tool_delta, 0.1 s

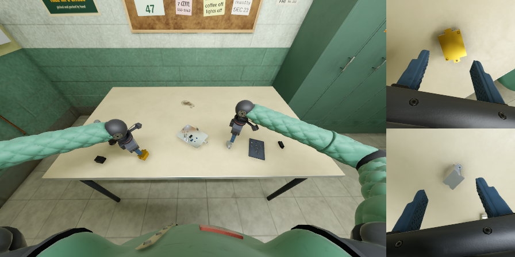R 251 609 493, -1 100 0, -48 0 -88, 70. L -316 616 406, 7 98 17, 64 9 -77, 60. Base. Head -1 47. Camera 719, 0 74 67, 100 0 0

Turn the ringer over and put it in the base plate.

L497502516512526478500 B500500500
